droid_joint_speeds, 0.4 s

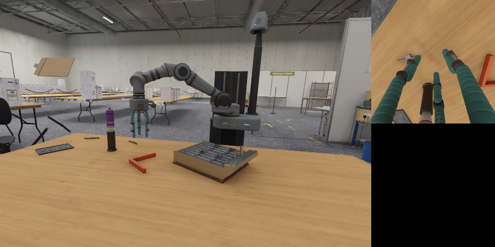R joints 23 43 51 60 -23 82 -90, 399 -494 832, 0 0 -100, -1 100 0, 62. Torso joints 646. Base. Camera 1294 -61 1086, -96 -19 -19, -20 98 2

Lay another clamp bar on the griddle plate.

[0.21, -0.15, 0.01, 0.02, 0.01, -0.03, -0.77, 0.52, 0.000, 0.000, 0.000, 0.000]
